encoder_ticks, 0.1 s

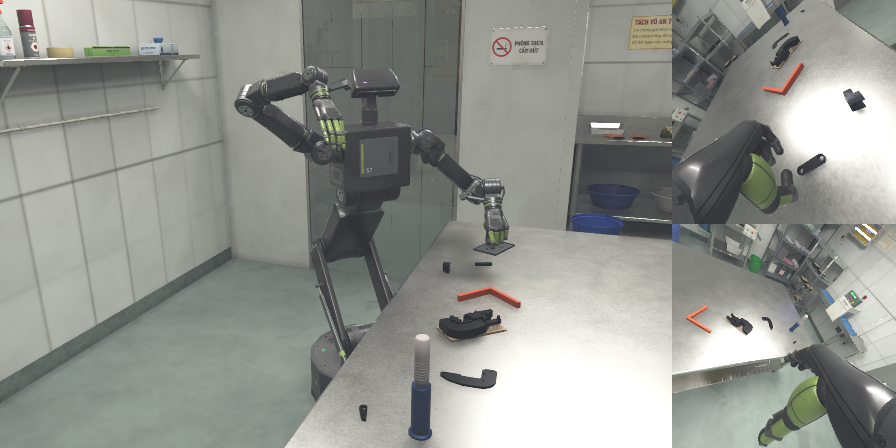R joints 4 126 30 111 -64 73 -144, 386 -304 472, 0 0 -100, 100 0 0, 96, tips 15 -12 123, 21 106 124, 4 106 125, -13 107 122, -28 104 102. L joints 14 45 -15 115 48 -73 3, 454 258 65, 0 1 -100, -90 44 0, 13, tips 18 -27 106, 17 -67 108, 7 -43 74, -9 -40 66, -21 -39 60. Torso joints 393. Base. Camera 1967 -965 749, -88 37 -30, 39 92 -2
2098,3483,2385,3308,1321,2874,407,96,15,-12,123,21,106,124,4,106,125,-13,107,122,-28,104,102,2208,2562,1874,3351,2595,1221,2086,13,18,-27,106,17,-67,108,7,-43,74,-9,-40,66,-21,-39,60,393,0,0,2048

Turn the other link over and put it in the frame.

2098,3483,2385,3308,1321,2874,407,96,15,-12,123,21,106,124,4,106,125,-13,107,122,-28,104,102,2203,2558,1871,3344,2590,1229,2082,13,17,-27,106,17,-67,107,7,-43,74,-10,-40,65,-21,-39,59,393,0,0,2048
